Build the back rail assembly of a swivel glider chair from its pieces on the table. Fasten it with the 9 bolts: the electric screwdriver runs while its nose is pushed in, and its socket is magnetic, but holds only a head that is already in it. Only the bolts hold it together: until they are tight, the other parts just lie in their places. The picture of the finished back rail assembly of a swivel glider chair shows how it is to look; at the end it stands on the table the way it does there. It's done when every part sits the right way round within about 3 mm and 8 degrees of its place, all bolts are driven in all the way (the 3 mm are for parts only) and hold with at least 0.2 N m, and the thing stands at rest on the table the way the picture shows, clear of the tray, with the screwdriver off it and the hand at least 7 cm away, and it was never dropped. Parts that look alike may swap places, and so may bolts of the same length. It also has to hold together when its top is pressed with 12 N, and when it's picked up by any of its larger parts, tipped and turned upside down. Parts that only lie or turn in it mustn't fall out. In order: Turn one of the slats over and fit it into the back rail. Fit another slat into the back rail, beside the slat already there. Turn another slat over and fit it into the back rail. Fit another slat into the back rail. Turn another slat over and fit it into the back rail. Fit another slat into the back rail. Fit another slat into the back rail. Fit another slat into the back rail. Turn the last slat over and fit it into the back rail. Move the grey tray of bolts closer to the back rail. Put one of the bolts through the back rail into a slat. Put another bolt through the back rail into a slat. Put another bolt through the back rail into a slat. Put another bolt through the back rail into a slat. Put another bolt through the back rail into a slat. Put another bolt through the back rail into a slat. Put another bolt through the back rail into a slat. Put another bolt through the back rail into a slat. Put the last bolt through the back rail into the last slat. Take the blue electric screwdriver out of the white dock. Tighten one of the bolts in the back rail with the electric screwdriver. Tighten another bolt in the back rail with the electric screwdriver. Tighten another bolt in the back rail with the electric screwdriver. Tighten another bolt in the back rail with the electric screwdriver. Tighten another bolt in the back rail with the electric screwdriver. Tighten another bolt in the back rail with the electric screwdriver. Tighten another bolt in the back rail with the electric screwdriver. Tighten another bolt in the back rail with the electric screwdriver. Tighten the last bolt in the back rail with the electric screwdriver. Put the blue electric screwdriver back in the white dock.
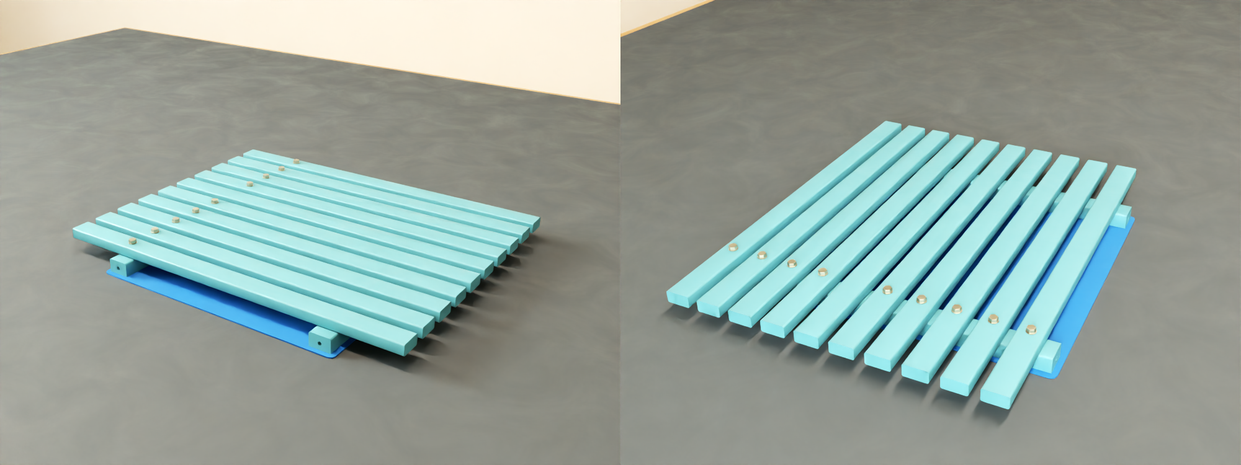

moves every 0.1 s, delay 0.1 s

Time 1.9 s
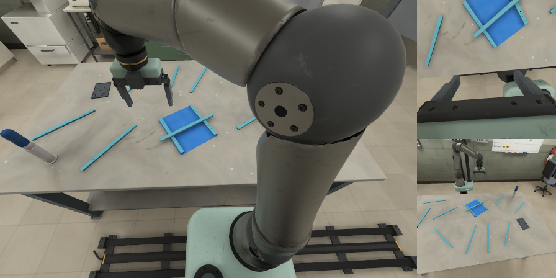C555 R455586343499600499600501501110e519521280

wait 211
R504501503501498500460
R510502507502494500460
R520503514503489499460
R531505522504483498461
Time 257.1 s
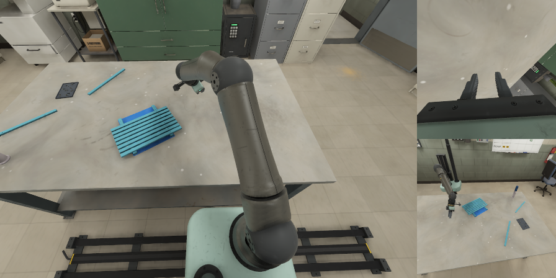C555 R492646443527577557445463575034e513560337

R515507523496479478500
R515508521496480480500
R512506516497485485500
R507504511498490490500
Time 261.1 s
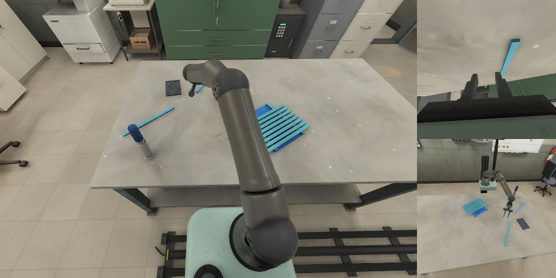C555 R501650456533570563411501546034e517571344

B500533501
B500528500
B500522500
B500515500
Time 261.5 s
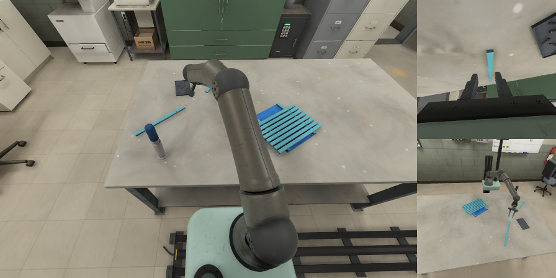C555 R501650456533570563411501546034e516571344

B500509500
hold
hold
hold
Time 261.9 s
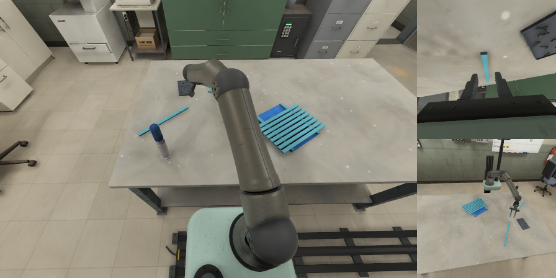C555 R501650456533570563411501546034e515571344

hold
hold
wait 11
R500501501
R502506504
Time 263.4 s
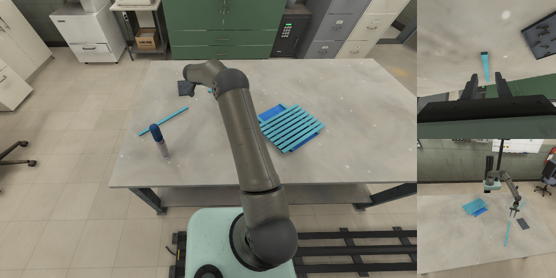C555 R501650456533570563411501546034e514571344

R505512508
R509519513500501500500
R511524516
R509524516
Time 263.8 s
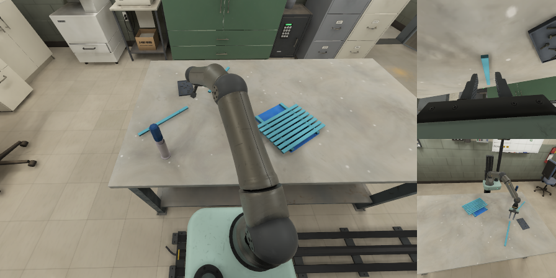C555 R504656460534570563412501547034e515576346

R507520512
R504516506500501501500
R502511502
R500506500
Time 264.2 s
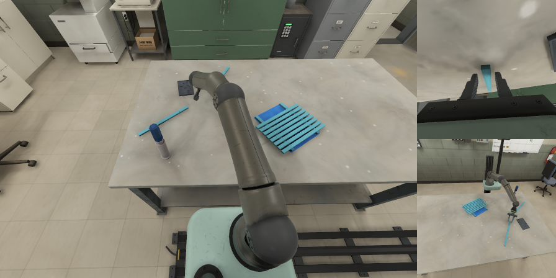C555 R506664464534571562412500548034e515587350

R500504500
hold
hold
hold
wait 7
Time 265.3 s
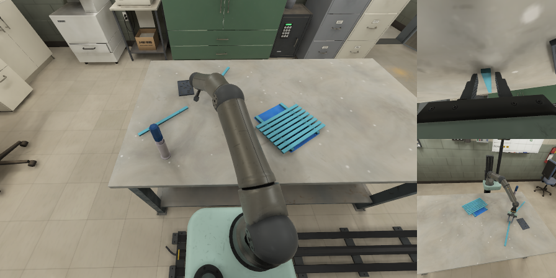C555 R506666464534570562412500548034e515588350

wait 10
R500500500500500500466
hold
hold
hold
hold
hold
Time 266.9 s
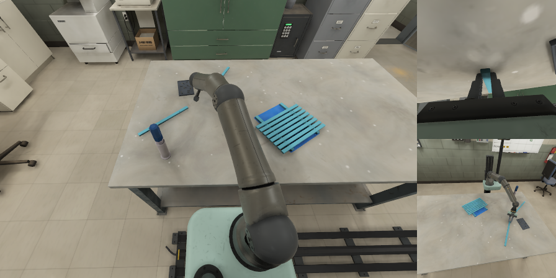C555 R506666464534570562412500548016e515588350

R500498500
R500494500
R502488497500502500500
R506479491499506501500
R512474484499511502500
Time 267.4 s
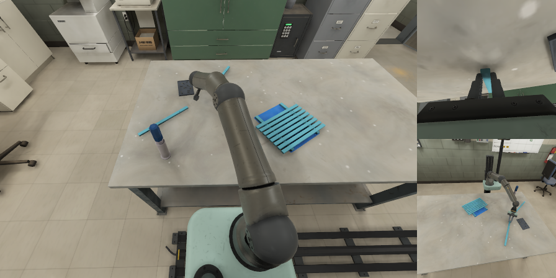C555 R507663464534571562413500549016e515586350

R519477475497518503500
R525483468496524503500
R527488463497528502500
R527495461498530500500
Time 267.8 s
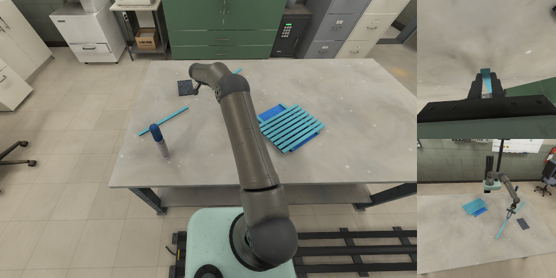C555 R514654453545575549428499569016e517576346

R527502460499530498500
R526510462500528497500
R523518468501525496500
R518525475501519496500
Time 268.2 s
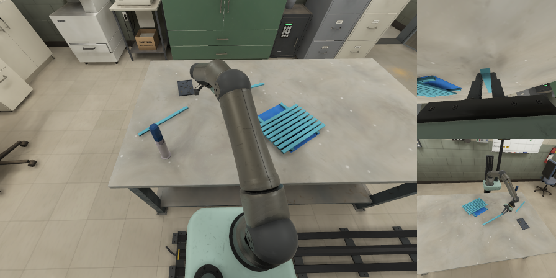C555 R526654436562574524464500593016e516572345

R512525484500512497500
R507519492500506498500
R503513497
R500508499
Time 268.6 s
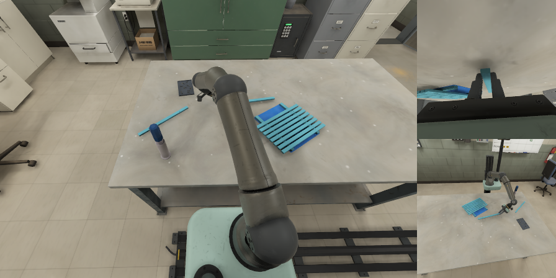C555 R531664428569572511484500599016e514577347

hold
hold
hold
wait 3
R500501500500500501517
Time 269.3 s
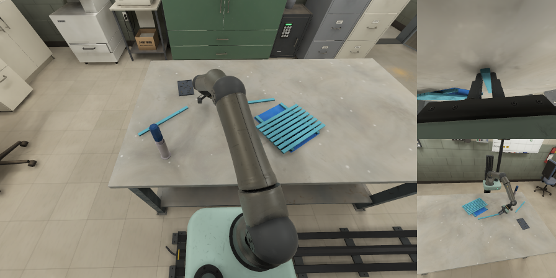C555 R531666428569571511484500599016e514579347

hold
R500500500500500500500
R502499500500500501500
R505498500499500504500e511495501
